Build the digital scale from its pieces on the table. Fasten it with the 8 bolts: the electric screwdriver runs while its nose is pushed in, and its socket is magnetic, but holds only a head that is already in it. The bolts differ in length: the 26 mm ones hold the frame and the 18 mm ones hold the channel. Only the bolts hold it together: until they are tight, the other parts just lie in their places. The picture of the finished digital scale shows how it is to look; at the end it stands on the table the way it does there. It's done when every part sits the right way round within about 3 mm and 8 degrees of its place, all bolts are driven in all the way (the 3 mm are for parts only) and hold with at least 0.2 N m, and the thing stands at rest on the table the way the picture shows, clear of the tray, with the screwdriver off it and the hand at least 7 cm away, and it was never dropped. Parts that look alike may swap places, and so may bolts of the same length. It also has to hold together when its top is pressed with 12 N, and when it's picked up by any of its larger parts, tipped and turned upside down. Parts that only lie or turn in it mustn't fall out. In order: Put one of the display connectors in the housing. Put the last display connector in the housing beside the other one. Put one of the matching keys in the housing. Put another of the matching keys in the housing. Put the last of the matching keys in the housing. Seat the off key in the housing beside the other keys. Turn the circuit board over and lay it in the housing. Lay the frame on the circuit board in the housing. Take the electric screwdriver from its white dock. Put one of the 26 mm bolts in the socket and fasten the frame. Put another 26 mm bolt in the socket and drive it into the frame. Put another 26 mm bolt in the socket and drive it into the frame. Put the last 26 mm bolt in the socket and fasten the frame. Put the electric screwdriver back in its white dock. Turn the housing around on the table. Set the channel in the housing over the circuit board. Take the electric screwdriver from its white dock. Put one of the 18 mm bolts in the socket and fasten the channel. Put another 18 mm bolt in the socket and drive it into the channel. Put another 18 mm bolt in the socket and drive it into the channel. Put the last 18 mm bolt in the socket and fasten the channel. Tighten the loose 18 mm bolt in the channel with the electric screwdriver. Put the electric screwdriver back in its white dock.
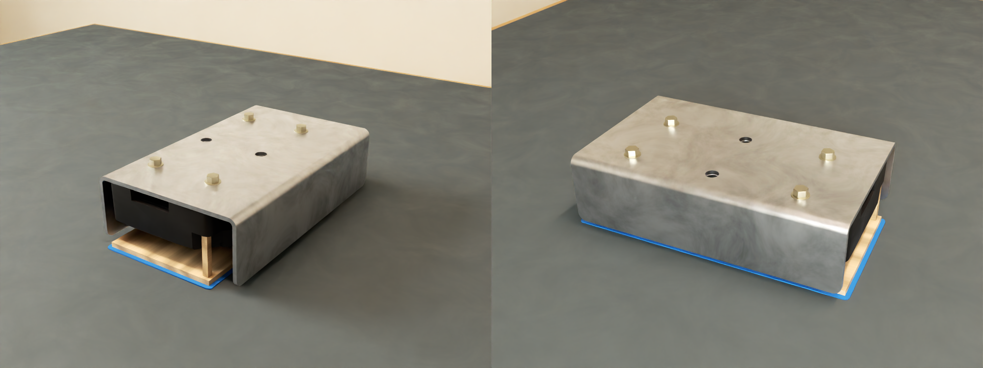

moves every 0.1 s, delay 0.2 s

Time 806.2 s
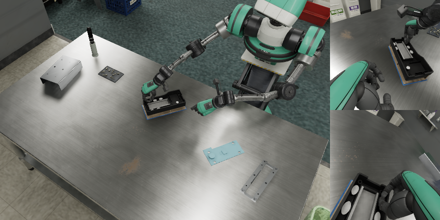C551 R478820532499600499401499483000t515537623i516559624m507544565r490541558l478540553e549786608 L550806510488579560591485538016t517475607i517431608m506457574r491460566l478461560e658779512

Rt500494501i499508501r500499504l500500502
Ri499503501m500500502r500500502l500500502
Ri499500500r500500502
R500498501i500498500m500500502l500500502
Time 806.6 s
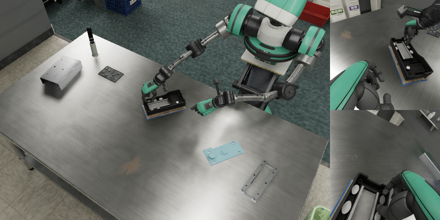C551 R478820533500600499401500483014t515527624i515568626m507544570r490540565l479539557e549786608 L549806510488579560591485538016t517475607i517431608m506457574r491460566l478461560e658779512

R500494501m499500502
R500490501m499500502
R500485501m500500502
R500482501m500500502
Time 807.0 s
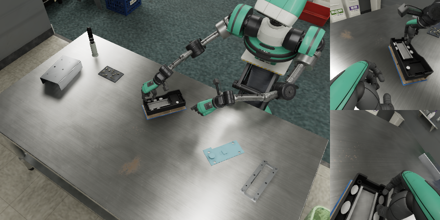C551 R478818533500600499401499483013t515527624i515567626m506544572r490540566l478539559e548786608 L549806510488579560591485538016t517475607i517431608m506457574r491460566l478461560e658779512

R500480500
R501482499
R501490499
hold
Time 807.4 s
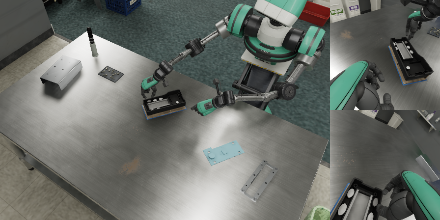C551 R478810533499600499401499483013t515527624i515567626m506543574r490540566l478539559e547783608 L550806510488579560591485538016t517475607i517431608m506457574r491460566l478461560e658779512

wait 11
R500499501
hold
hold
hold
hold
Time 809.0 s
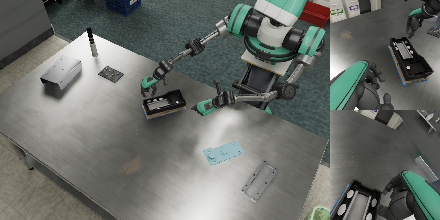C551 R478809533500600499401499483013t515527624i515567626m506543574r490540566l478539559e547783608 L550806510488579560591485538016t517475607i517431608m506457574r491460566l478461560e658779512

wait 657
R500500500t500499500i500501500
R500506500500496500500
R501514500500492500500
R500518501500491500500
R499520501500491500500
R499517501500494500500
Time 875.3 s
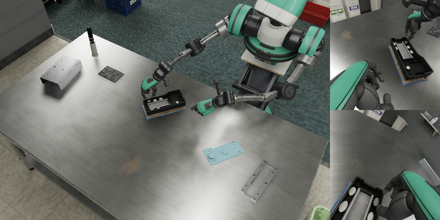C551 R478815533500600500404500474015t515526624i515568626m506543574r490540566l478539559e548785610 L550806510488579560591485538016t517475607i517431608m506457574r491460566l478461560e658779512

R500513500500497500500
R500506500
hold
hold
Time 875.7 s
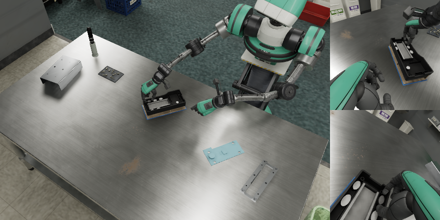C551 R478820533500600500405500468015t515526624i515567626m506543574r490540566l478539559e548786611 L549806510488579560591485538016t517475607i517431608m506457574r491460566l478461560e658779512

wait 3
R500500500
R500501500
hold
R501502500
R500500500
Ri499501500
hold
